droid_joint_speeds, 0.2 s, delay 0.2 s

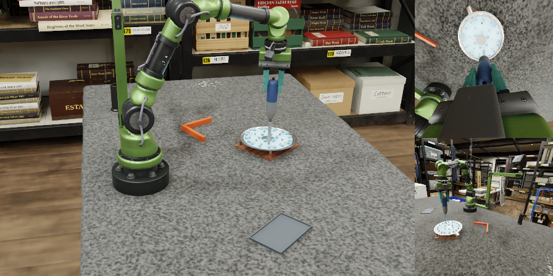R joints -1 20 14 84 -29 90 -81, 432 100 995, 1 4 -100, 94 -34 0, 34. Camera -90 -1337 1534, 19 88 -43, 98 -21 1

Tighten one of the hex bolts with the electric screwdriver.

[0.00, -0.01, 0.00, -0.05, -0.03, 0.08, -0.03, 1.00]
